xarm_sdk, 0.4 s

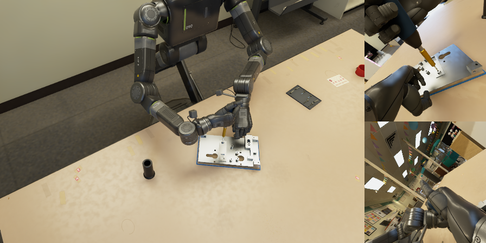R 513 -124 238, -52 84 14, 85 51 8, 0, tips 67 94 79, 22 46 83, 5 40 79, -12 36 75, -29 46 77. L 547 -105 36, 2 -9 -100, -86 51 -6, 6, tips 18 -32 107, 18 -61 108, 7 -44 74, -10 -40 66, -22 -39 60. Base. Camera 1072 -720 1057, -54 35 -77, 54 84 0
right.set_servo_cartesian([513.3, -124.2, 238.2, 29.6, -80.9, -88.2])
right.set_gripper_position(0)
right.move_thumb(67.3, 94.3, 78.8)
right.move_index(22.0, 45.9, 83.2)
right.move_middle(4.6, 40.2, 79.4)
right.move_ring(-11.5, 35.9, 75.2)
right.move_little(-28.6, 45.6, 76.8)
left.set_servo_cartesian([547.5, -104.8, 36.2, -176.5, -3.8, -121.1])
left.set_gripper_position(50)
left.move_thumb(17.8, -32.0, 106.7)
left.move_index(18.1, -61.3, 107.9)
left.move_middle(6.7, -43.9, 73.6)
left.move_ring(-9.8, -40.1, 65.8)
left.move_little(-21.6, -38.9, 59.7)
base.move(0.0, 0.0, 0.0)

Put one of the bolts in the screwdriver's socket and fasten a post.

right.set_servo_cartesian([514.8, -125.3, 232.8, 30.7, -81.1, -89.3])
right.move_thumb(64.3, 95.6, 80.0)
right.move_index(21.4, 45.9, 78.9)
right.move_middle(5.6, 41.4, 74.6)
right.move_ring(-11.5, 36.2, 70.4)
right.move_little(-28.7, 45.0, 75.0)
left.set_servo_cartesian([547.6, -104.9, 36.1, -176.5, -3.8, -121.1])
left.set_gripper_position(51)
left.move_index(18.1, -61.1, 107.8)
left.move_middle(6.6, -43.9, 73.2)
left.move_little(-21.3, -39.1, 59.0)
